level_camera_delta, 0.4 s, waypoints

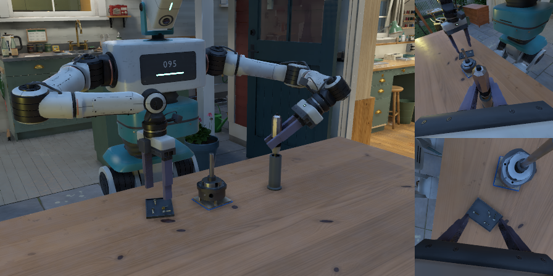R -149 478 1035, 0 100 0, 63 0 -78, 88. L 192 385 1169, -77 64 -3, -4 0 100, 30. Base. Camera 540, 0 30 95, 100 1 0

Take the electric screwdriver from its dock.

R495511506500452500452 L499428502500500500471 B501500500
